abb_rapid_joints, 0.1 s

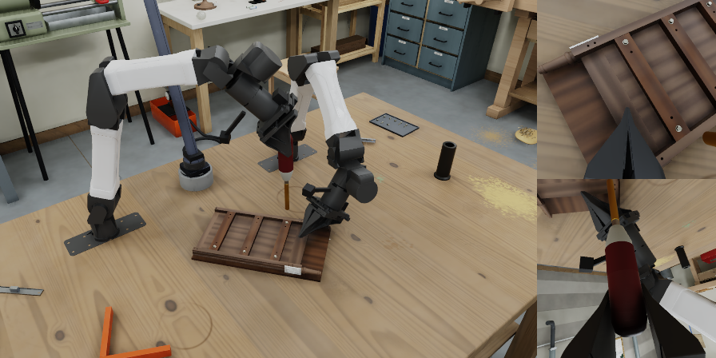R joints 54 14 69 51 90 3, 336 78 250, 44 58 -69, -78 62 3, 35. L joints 14 22 112 36 55 107, 400 79 37, 0 -59 -81, -100 0 0, 0. Camera 1027 -463 782, -67 47 -58, 59 81 -2
T_ROB_R: MoveAbsJ [53.7,14.2,68.7,50.5,90.4,3.0], vmax, fine, tool0;
T_ROB_R: g_MoveTo 35.0;
T_ROB_L: MoveAbsJ [14.1,22.3,112.1,35.6,54.9,107.5], vmax, fine, tool0;
T_ROB_L: g_MoveTo 0.0;

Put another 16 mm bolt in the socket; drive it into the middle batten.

T_ROB_R: MoveAbsJ [52.6,8.3,76.0,44.4,91.3,9.5], vmax, fine, tool0;
T_ROB_R: g_MoveTo 30.2;
T_ROB_L: MoveAbsJ [13.2,20.7,110.9,38.7,55.3,106.3], vmax, fine, tool0;
